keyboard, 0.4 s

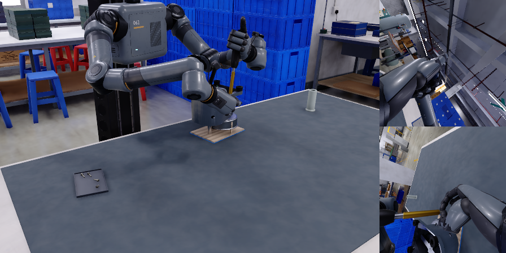R 141 384 1180, 21 17 96, 73 62 -28, 0, tips 17 39 107, 24 51 109, 6 44 68, -13 42 60. L 111 167 1223, -91 -40 -12, -24 27 93, 0, tips 70 -94 79, 24 -33 68, 6 -31 61, -12 -30 56. Base. Camera 613, 0 39 92, 100 0 0

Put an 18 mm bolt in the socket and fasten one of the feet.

R> d1 r1 k1 e16 l3
